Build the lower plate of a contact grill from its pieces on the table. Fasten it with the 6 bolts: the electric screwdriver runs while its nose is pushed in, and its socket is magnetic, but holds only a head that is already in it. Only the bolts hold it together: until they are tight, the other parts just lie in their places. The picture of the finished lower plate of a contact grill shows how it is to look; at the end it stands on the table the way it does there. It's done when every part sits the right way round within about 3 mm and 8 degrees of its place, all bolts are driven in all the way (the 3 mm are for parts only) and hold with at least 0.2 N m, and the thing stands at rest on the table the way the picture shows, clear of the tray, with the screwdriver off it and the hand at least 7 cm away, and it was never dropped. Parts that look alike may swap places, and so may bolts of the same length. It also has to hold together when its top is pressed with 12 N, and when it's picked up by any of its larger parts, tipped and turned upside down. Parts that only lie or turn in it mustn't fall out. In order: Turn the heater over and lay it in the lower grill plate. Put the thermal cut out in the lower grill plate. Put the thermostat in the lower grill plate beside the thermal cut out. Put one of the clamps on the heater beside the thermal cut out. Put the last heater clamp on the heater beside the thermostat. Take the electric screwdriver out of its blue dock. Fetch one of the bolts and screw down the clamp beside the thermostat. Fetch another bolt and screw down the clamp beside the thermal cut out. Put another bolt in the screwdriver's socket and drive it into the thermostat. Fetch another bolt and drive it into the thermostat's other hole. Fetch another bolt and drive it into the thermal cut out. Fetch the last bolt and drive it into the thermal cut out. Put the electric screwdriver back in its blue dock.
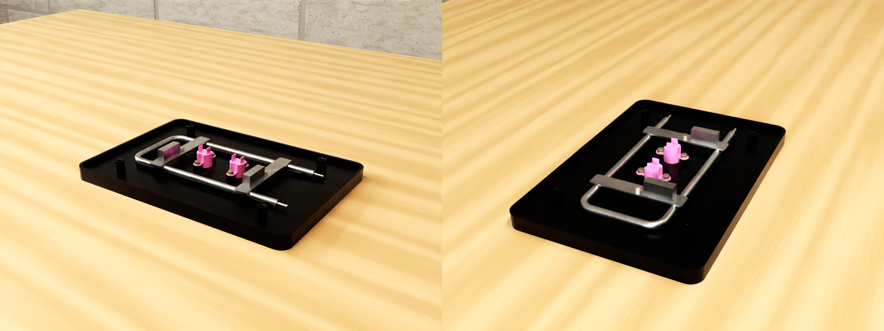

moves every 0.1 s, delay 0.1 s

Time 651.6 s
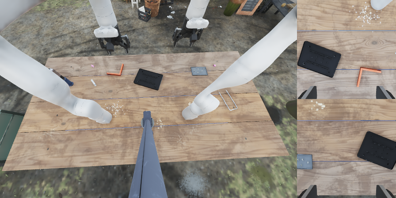C569 R548610375500600500400500498085e609535325 L454608359499600500400499496085e411524293

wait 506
R501500500500501500500
R503499500500505500500
R505498500500509501500
R509498500501514501500
R512498500501519501500
R514497500501522502500
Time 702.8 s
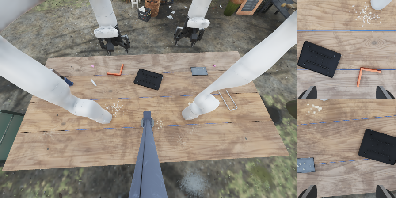C569 R550609375500600500401500510085e610534321 L454608359499600500400499496085e411524293

R516497500501524502500
R515498499501525502500
R514499498501526501500
R515500499501526501500
R514501500500525502500
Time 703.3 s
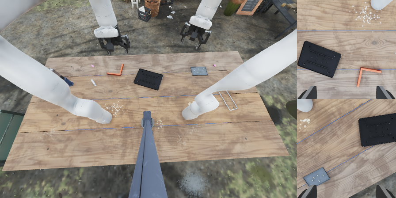C569 R558608375498600503415496552085e608530309 L454608359499600500400499496085e411524293

R514502500500525502500
R514502500500525501500
R513501500500525501500
R514502501501525502500
R513503501501525502500
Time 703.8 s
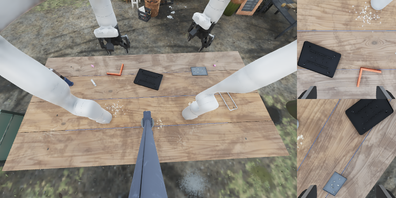C569 R565609375497600505444495582085e603528299 L454608359499600500400499496085e411524293

R513504502500525501500
R513504503500525501500
R515504502500525501500
R515504502500525502500
R514505502500525502500
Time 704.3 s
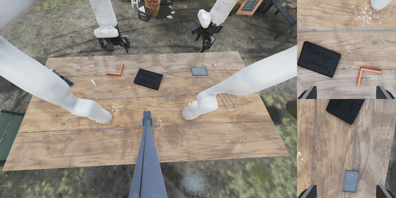C569 R573611376497600507492493599085e596526294 L454608359499600500400499496085e411524293

R515507501500525501500
R515507501501525501500
R515507502501525501500
R516507502500525502500
R516507501500525502500
